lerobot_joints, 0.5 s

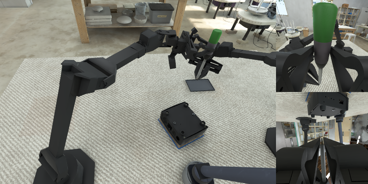R joints 28 39 72 71 106 64, 365 -103 174, -75 63 -20, -64 -77 0, 6. L joints 48 29 63 81 52 95, 359 -97 325, -16 -98 -14, -99 16 1, 32. Camera -121 261 625, 67 -13 -73, -14 -99 5
{"right_j1.pos": 27.5, "right_j2.pos": 39.4, "right_j3.pos": 71.7, "right_j4.pos": 70.6, "right_j5.pos": 106.2, "right_j6.pos": 63.6, "right_grip.pos": 10, "left_j1.pos": 47.9, "left_j2.pos": 28.6, "left_j3.pos": 63.3, "left_j4.pos": 81.2, "left_j5.pos": 51.8, "left_j6.pos": 94.6, "left_grip.pos": 48}

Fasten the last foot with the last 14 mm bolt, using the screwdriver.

{"right_j1.pos": 27.5, "right_j2.pos": 39.4, "right_j3.pos": 71.7, "right_j4.pos": 71.0, "right_j5.pos": 106.2, "right_j6.pos": 63.6, "right_grip.pos": 21, "left_j1.pos": 48.0, "left_j2.pos": 28.6, "left_j3.pos": 63.3, "left_j4.pos": 81.0, "left_j5.pos": 51.8, "left_j6.pos": 94.6, "left_grip.pos": 42}
